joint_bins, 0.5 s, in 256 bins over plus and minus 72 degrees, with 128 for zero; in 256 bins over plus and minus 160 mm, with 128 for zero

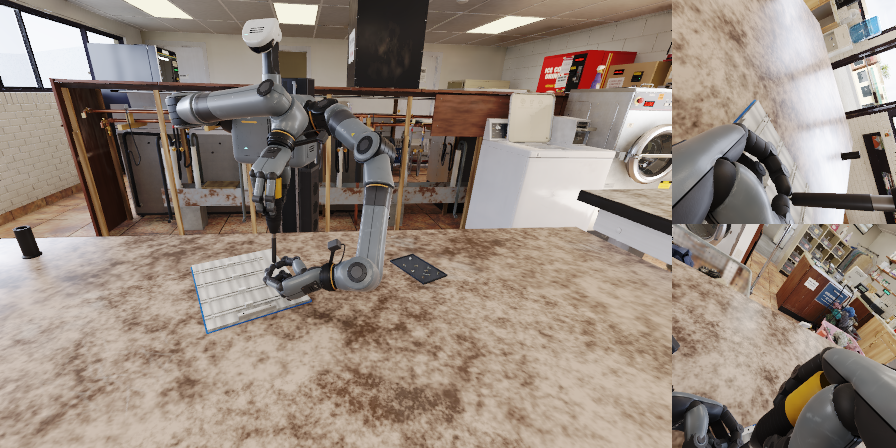R joints 95 3 -65 61 -133 90 -102, 545 228 1009, 6 -1 -100, 99 -9 6, 26, tips 17 27 123, 26 70 124, 6 70 124, -14 42 56. L joints 62 56 -118 56 25 79 157, 549 218 857, -50 -86 8, -72 47 52, 0, tips 17 -39 107, 24 -51 108, 6 -44 69, -13 -41 62. Torso joints 624. Base. Camera 1150 526 1245, -90 -23 -38, -26 97 2

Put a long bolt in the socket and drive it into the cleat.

129 129 131 129 128 130 126 30 128 128 128 128 128 128 128 128 128 128 128 128 127 126 128 125 129 129 128 0 128 128 128 128 128 128 128 128 128 128 128 128 133 128 128 128
